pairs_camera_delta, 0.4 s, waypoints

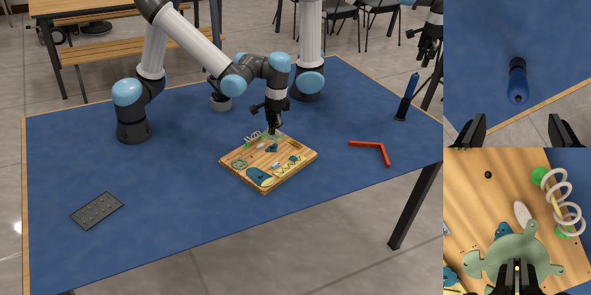R 191 -72 1392, -1 78 63, -28 -60 75, 3. L 803 -354 1464, -1 78 63, 12 -62 77, 58. Camera 925, 1 -78 -63

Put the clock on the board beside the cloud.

R: position x=+20 y=-21 z=+77 rotation rx=+0.2 ry=+3.0 rz=+2.2 grip=-3 | L: position x=+0 y=+0 z=+0
